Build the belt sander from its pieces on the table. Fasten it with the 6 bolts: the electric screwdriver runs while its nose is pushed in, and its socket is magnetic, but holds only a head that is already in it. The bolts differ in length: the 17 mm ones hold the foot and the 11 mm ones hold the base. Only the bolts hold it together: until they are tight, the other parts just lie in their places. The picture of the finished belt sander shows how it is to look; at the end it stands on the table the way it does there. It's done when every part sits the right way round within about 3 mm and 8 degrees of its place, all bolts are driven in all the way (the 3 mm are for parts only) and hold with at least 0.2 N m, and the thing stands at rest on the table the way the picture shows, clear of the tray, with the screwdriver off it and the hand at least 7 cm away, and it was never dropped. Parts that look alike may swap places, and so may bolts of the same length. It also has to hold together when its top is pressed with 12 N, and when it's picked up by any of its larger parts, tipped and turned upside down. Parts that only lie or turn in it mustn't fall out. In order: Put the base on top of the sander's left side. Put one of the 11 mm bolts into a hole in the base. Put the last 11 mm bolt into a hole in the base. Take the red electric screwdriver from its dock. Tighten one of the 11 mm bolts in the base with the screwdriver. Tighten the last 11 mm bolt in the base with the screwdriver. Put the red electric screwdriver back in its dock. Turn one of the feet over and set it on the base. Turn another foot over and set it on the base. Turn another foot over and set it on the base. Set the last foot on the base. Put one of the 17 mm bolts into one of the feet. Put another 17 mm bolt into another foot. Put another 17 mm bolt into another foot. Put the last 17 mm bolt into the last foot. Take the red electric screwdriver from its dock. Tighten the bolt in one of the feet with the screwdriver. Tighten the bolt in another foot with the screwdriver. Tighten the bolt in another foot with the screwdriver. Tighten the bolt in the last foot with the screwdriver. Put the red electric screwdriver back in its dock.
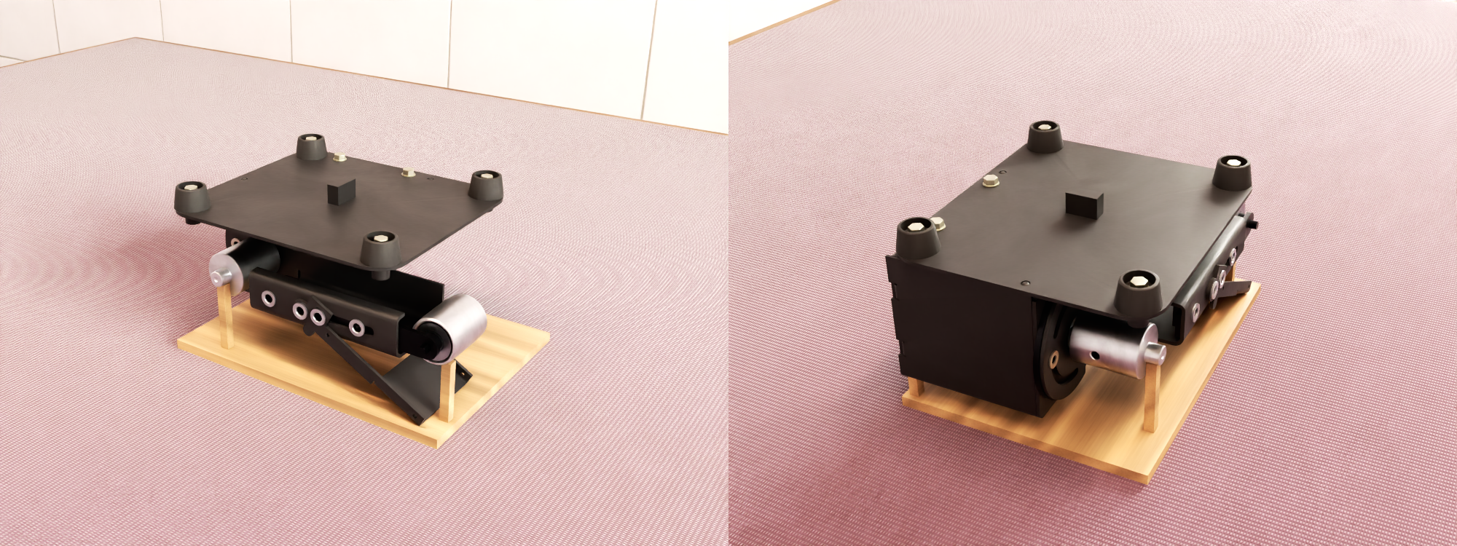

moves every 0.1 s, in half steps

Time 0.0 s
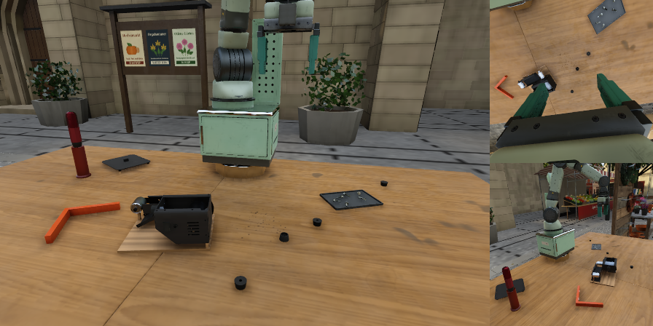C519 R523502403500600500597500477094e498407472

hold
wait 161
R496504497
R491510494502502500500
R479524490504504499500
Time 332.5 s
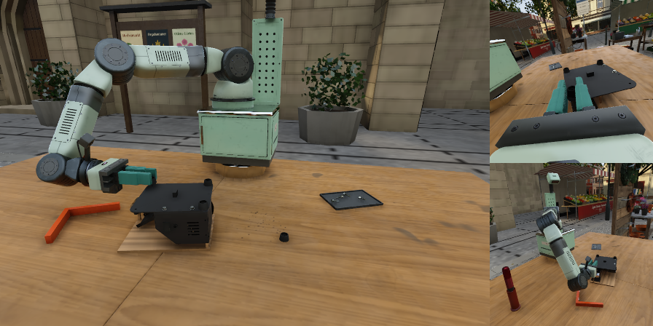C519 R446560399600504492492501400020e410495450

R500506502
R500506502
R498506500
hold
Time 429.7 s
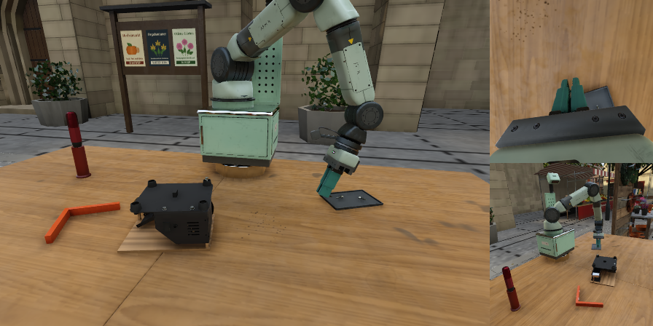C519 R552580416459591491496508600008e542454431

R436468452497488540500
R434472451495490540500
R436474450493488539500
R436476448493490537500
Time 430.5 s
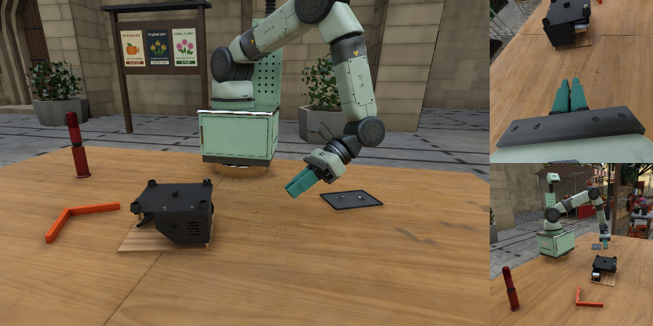C519 R525569394420555475476509597008e546461431

R429470446487490536500
R425470446487490536500
R421470443487490536500
R417470440485490536500
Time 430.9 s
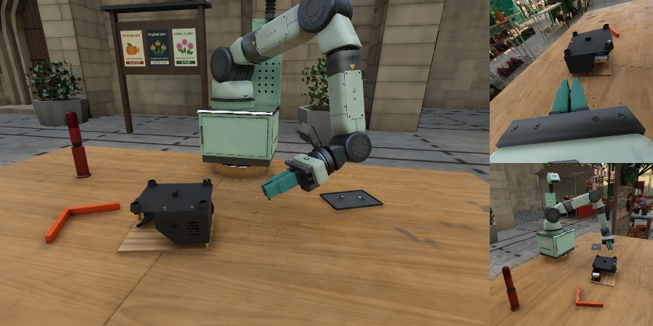C519 R509563383411531465467511594008e548468430

R414470437485490536500
R416472438486490534500
R416472436484490532500
R423476441484490530500
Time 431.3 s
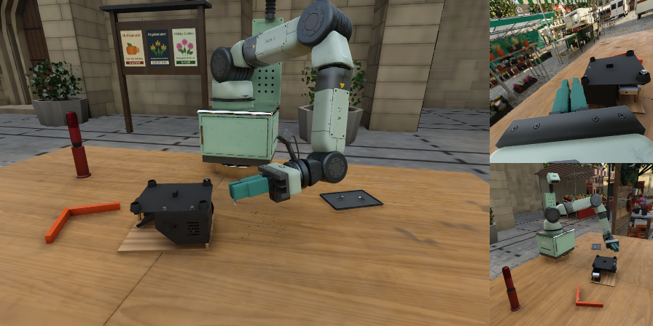C519 R492557369410505457458512590008e548477426

R434480449487492524500
R452486463490494519500
R471492478494496511500
R487498492497498506500
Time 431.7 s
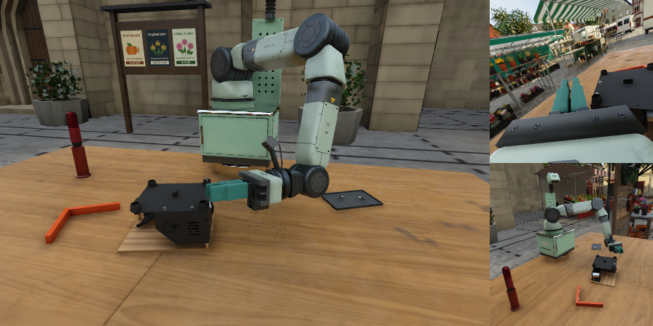C519 R483554363412492454453512588008e546485423

hold
hold
hold
hold
R500500500
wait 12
R497500508
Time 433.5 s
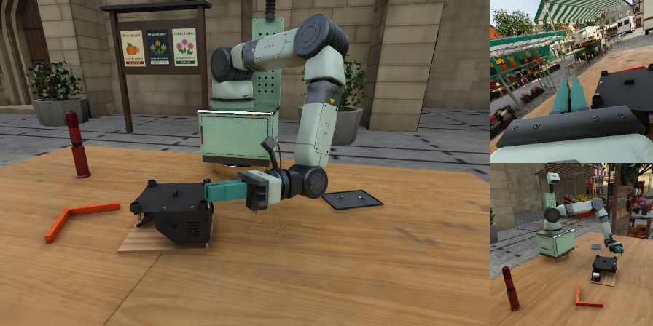C519 R483554363412491454453512588008e545485422

R490500519
R484502534
R478504545e502492502
R481506539
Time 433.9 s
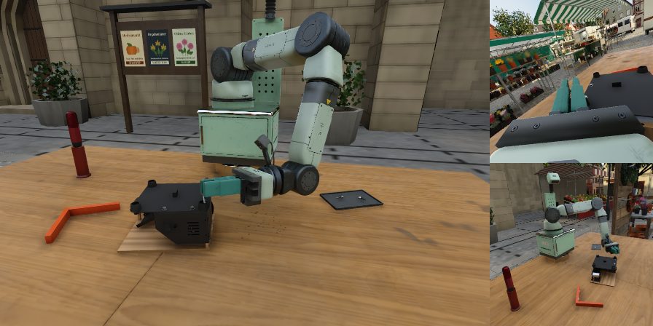C519 R480555369412491454453512587008e546484423

R487508524
R494506509
hold
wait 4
R500502500
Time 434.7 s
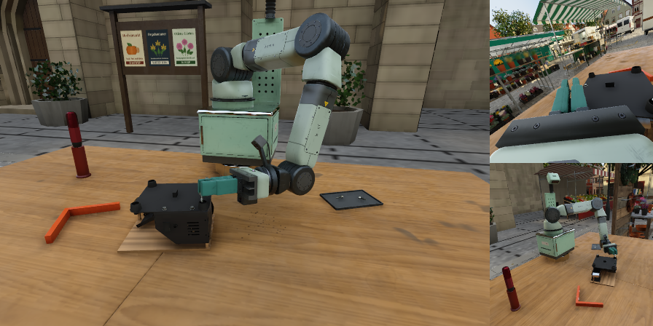C519 R478556372412491454453512588008e546484423

R500506500
R500508500
R500508500
R500506500
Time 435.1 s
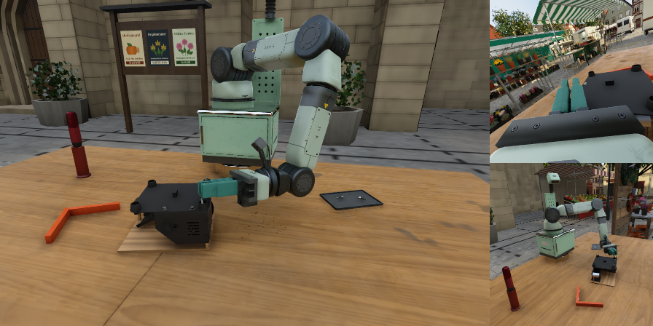C519 R478557372412491454453512588008e546486423

R500506502
R500506502
R500500500
hold
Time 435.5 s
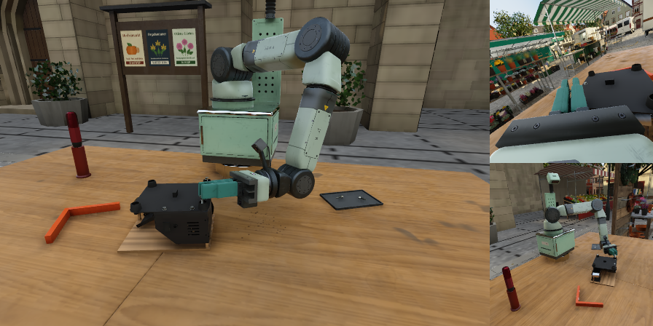C519 R478557372412491454453512588008e546486423

hold
hold
hold
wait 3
R498500502
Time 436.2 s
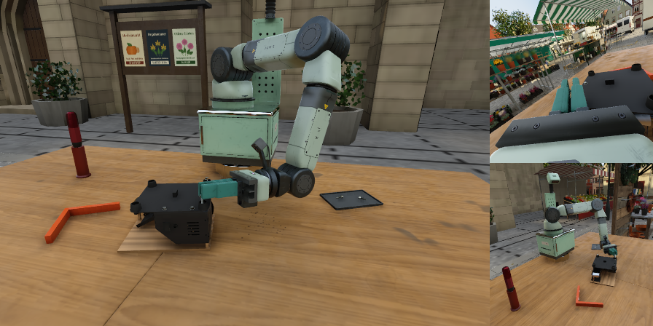C519 R478557372412491454453512588008e546486423

R497502504
hold
hold
R498502500500500500500
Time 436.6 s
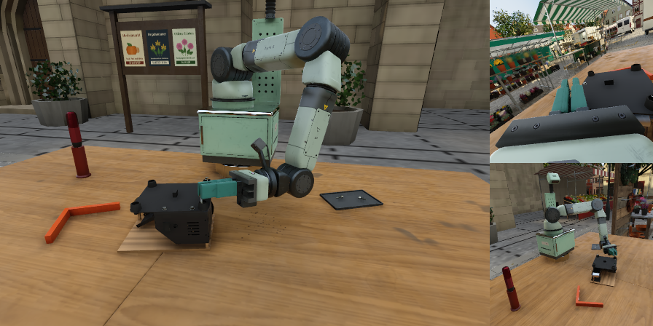C519 R478557372412491454453512588008e546486423

R498502498
R501502496
hold
R502502498
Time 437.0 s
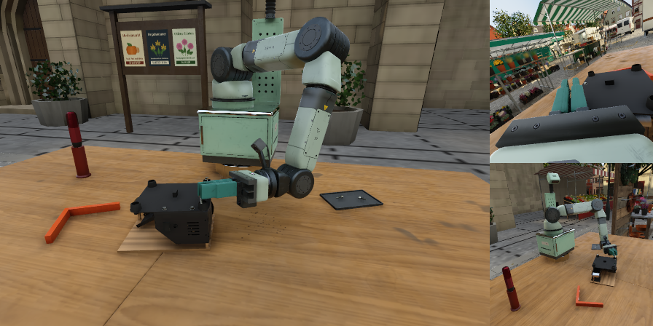C519 R478557372412491454453512588008e546486423

R504502499
R504502501
R504502503
hold
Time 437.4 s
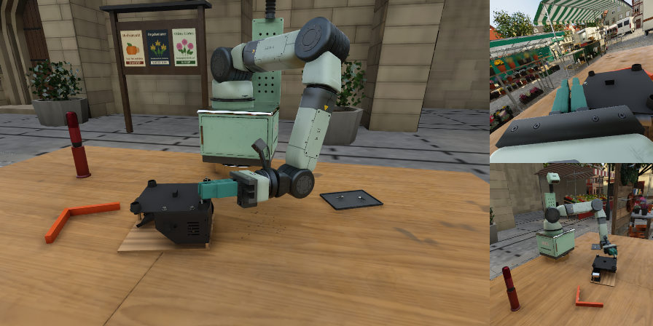C519 R478557372412491454453512588008e546486423

R501502504
R500502502
R498502502
hold
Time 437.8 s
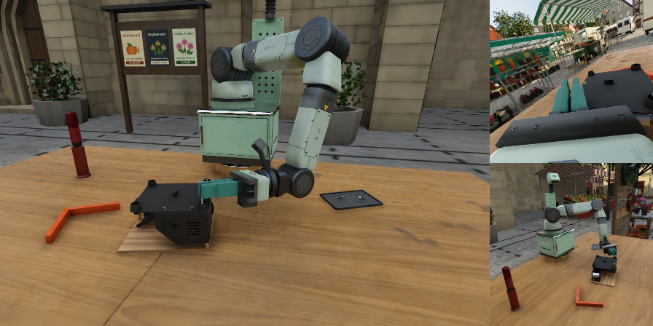C519 R478557372412491454453512587008e546486423

R498502500
R498502498
hold
hold
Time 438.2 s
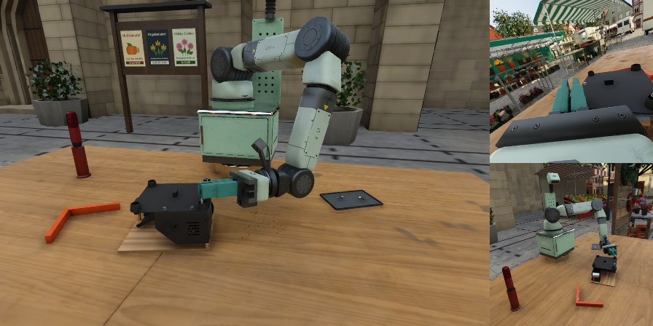C519 R478557372412491454453512588008e546486423

hold
hold
Re514508511
hold
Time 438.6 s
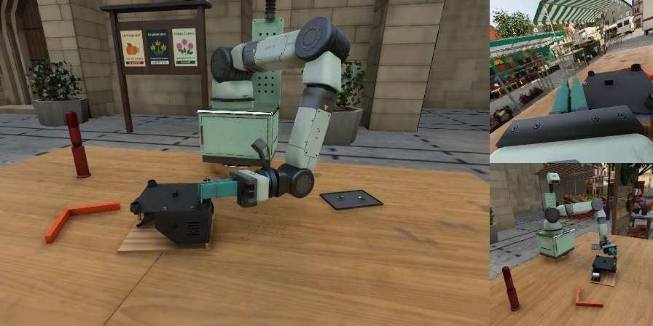C519 R478557372412491454453512588008e547487424

R503502496
hold
hold
R502502500
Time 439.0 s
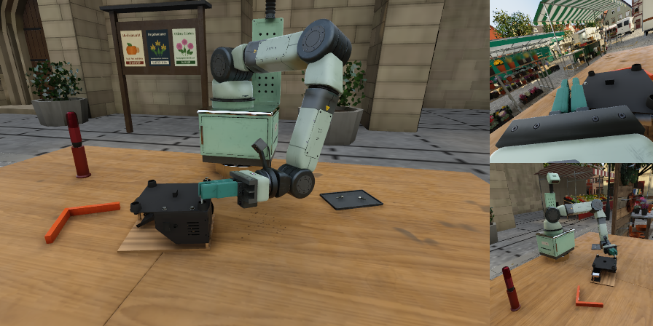C519 R478557372412491454453512588008e548487424

R504502501
R504502503
R501502504
R499502504
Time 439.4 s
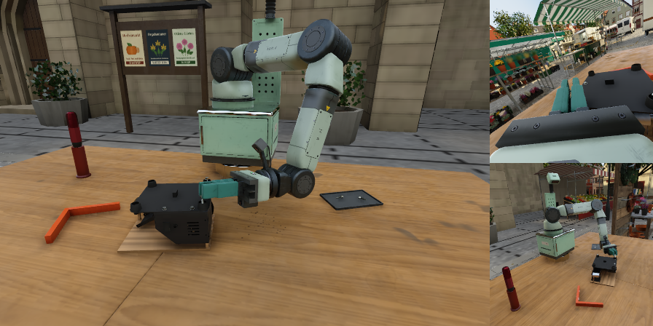C519 R479557372412491454453512587008e548487425

R497502504
hold
R496500501
R496500499
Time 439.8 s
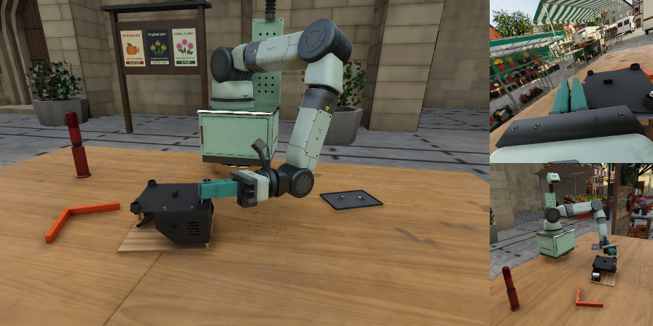C519 R478557372412491454453512588008e548487425

R496500497
R499502496
R499502496
R501502496
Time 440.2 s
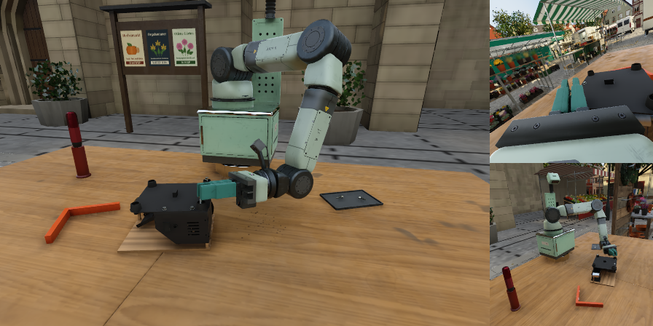C519 R478558372412491454453512588008e548488424

hold
R503502496
R504502499
R504502501
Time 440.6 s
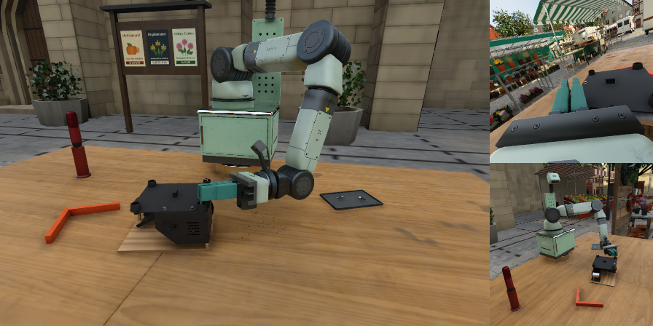C519 R478558371412491454453512588008e548488424

R502502502
R499502504
hold
hold
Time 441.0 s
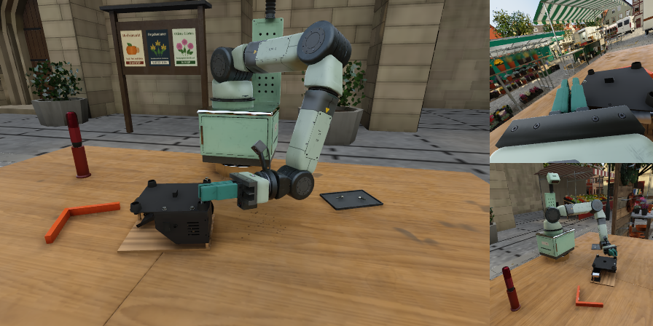C519 R478558372412491454453512588008e548488424

hold
hold
Re512508510
hold
R502502500
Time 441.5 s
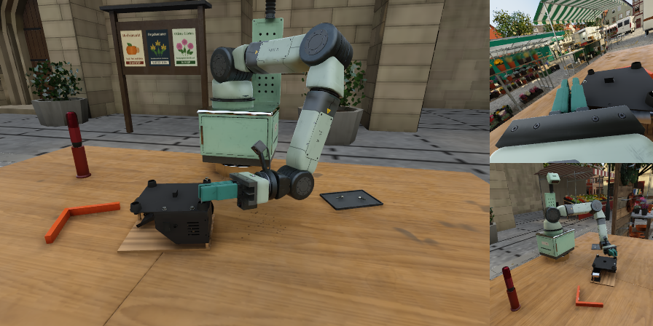C519 R478558372412491454453512588008e550489426

R500504500
R500504500
R500504500
R500506500
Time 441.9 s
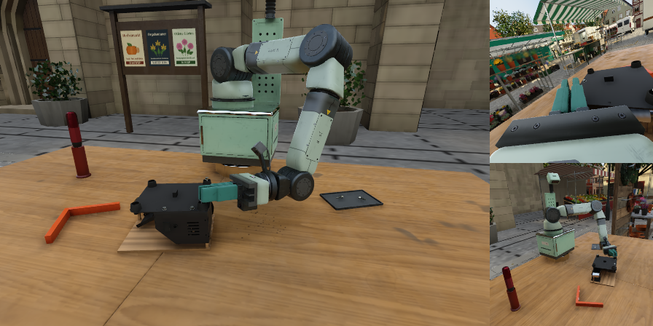C519 R478559372412491454453512588008e550490425

R500508500
hold
R500500500
hold
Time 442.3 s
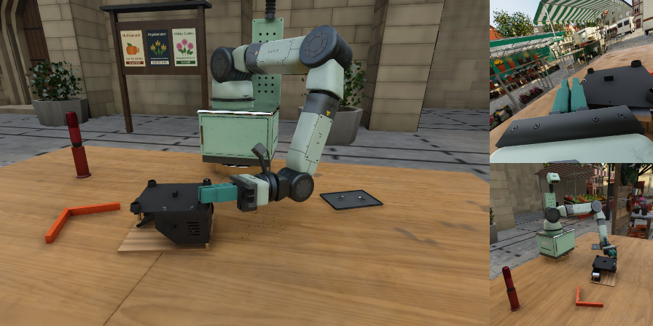C519 R478560372412491454453512588008e550491425

hold
hold
hold
hold
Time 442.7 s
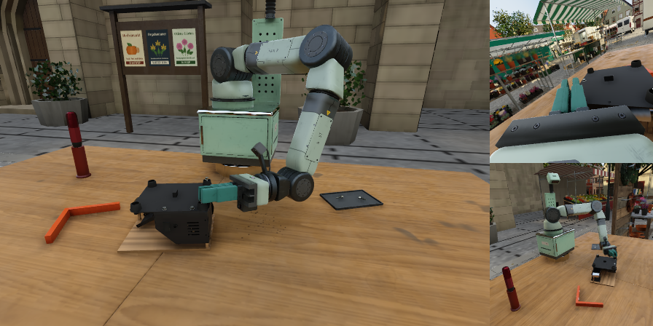C519 R478560372412491454453512588008e550490425

hold
hold
hold
R500498500
hold
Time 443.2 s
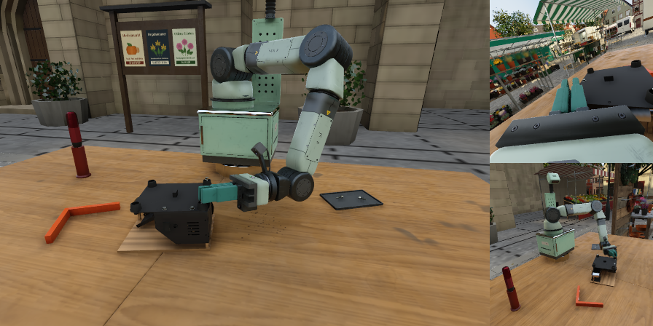C519 R478559372412491454453512588008e550490425

R500498500500500500515
R500500500500500500510
hold
hold
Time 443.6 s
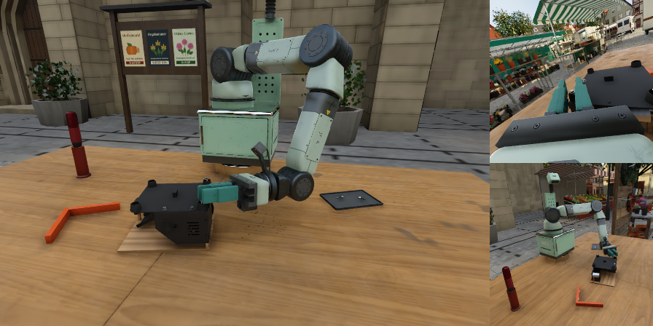C519 R478559372412491454453512588018e550490425

hold
hold
R500498500500500500514
R502486500
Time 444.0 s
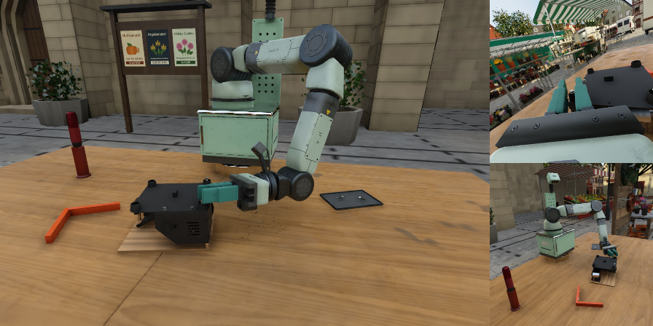C519 R478559372412491454453512588019e550490425

R504472503
R507464505
R509468506
R508480503
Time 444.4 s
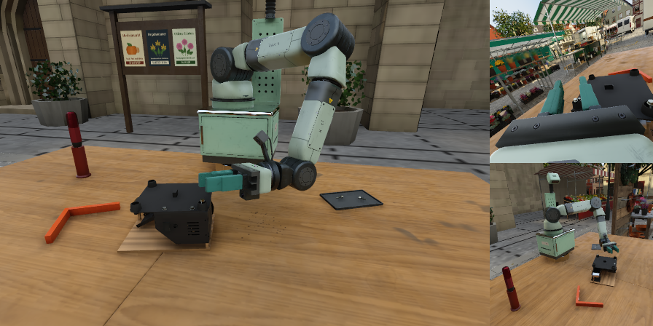C519 R480553373412491454453512588032e551484427

R504492503
hold
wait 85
R500500500500500500494
R506500501500502498500
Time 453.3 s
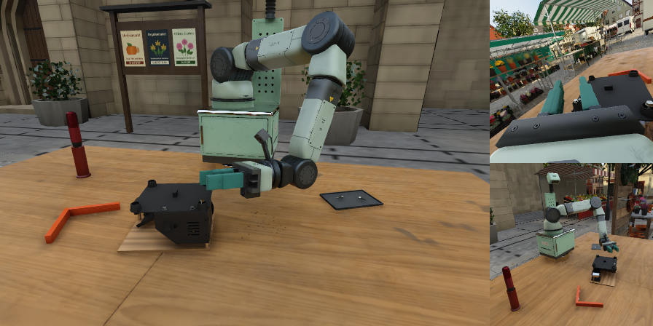C519 R480552373412491454453512588032e551483427

R513502506503502494500
R530508514506506489500
R549514523509510483500
R567518533513514476500
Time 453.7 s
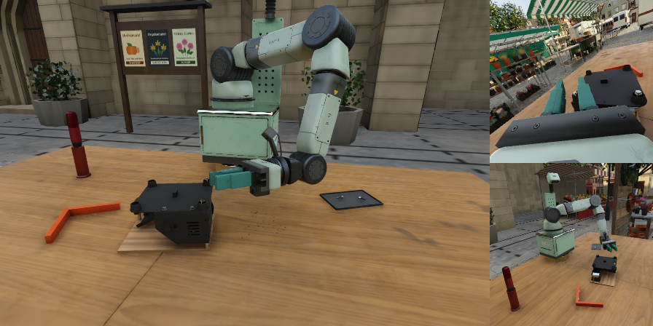C519 R486554376409499458458512590026e551479429

R578522541516518470500
R583524544516520468500
R587526548514520466500
R583526548512520466500
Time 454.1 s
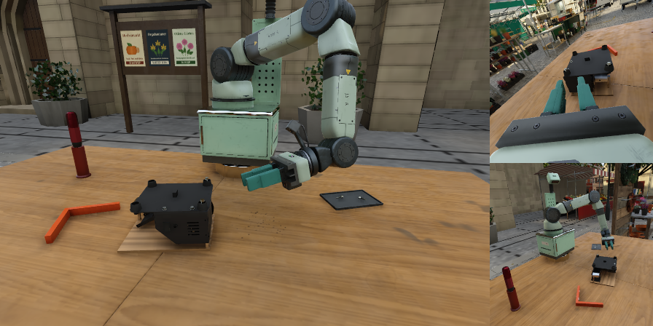C519 R503559385407523470472510595026e551469431

R581526545510520465500
R578524541508520467500
R578526541508520467500
R576524540506520465500
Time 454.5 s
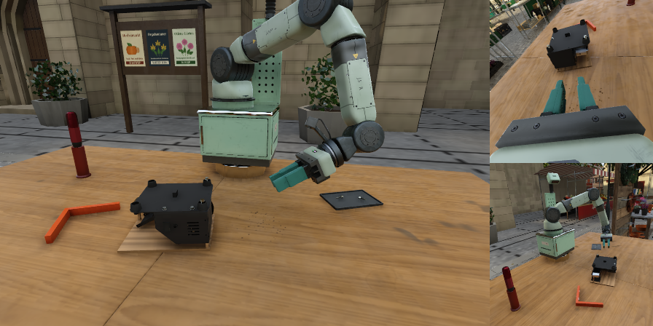C519 R519564394413546485488508599026e548463432

R572524542505520464500
R572522542505520464500
R574524540503522464500
R572524538501522464500
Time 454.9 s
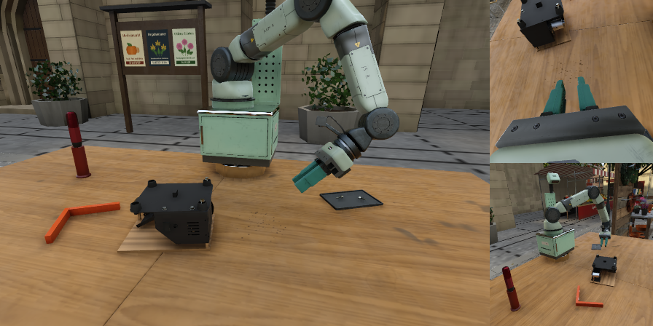C519 R533568402424565497502506600026e546459431

R572524538501520464500
R570524539498520465500
R570526539498522465500
R572526540496522465500
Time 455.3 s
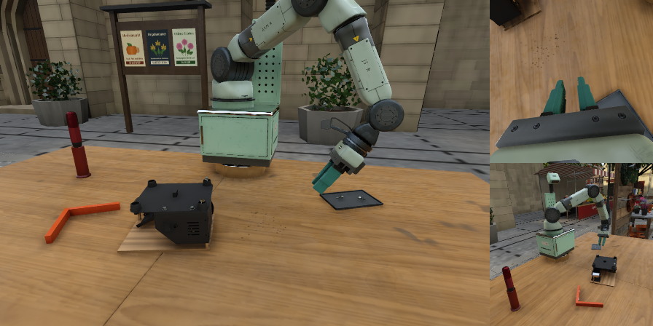C519 R547573410443582506518505598026e543457431

R574524540494522464500
R574522542492520466500
R574522542492520466500
R572522542490520468500
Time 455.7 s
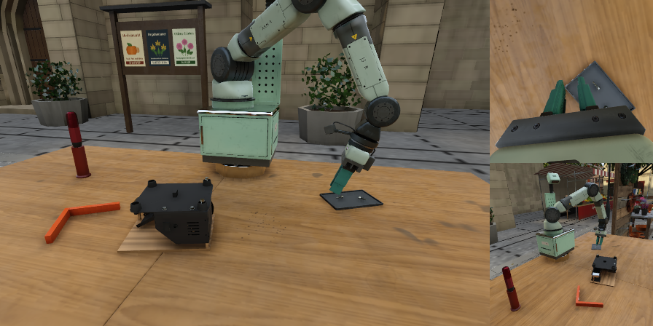C519 R564578419469594509535502594026e543454433

R572520540490522468500
R568520537489520470500
R563518532489518474500
R551514524491514480500
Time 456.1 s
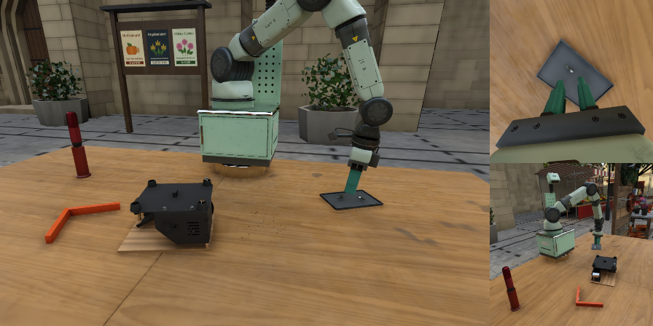C519 R579583427490599504549501587026e548453438

R534510516495510485500
R517506509
hold
R502500500
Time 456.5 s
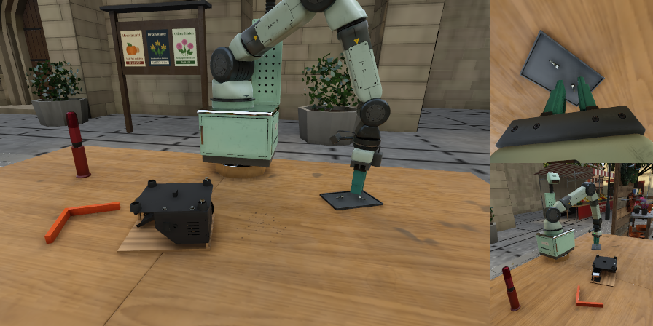C519 R583584429497600502553500585026e550453440

hold
R500500500498500500500
hold
hold
